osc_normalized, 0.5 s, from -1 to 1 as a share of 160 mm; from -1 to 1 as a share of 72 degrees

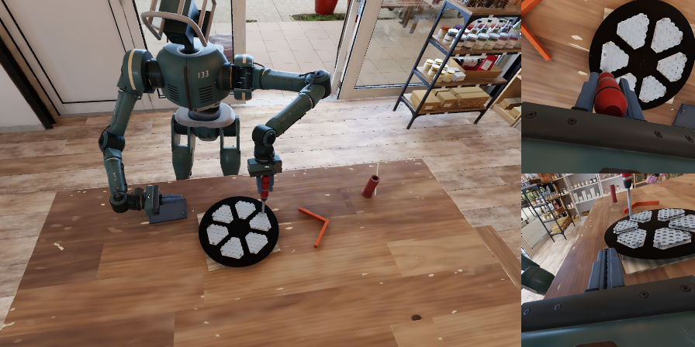R 472 -13 100, -23 96 -13, 97 23 0, 2. L 485 314 201, 26 7 -96, 25 -97 0, 30. Base. Camera 1100 282 983, -66 1 -75, -2 100 4

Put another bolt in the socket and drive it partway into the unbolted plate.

[0.000, 0.000, 0.000, 0.000, 0.000, 0.000, 1.00, -0.001, 0.000, 0.045, -0.002, -0.004, 0.022, 1.00, 0.000, 0.000, 0.000]
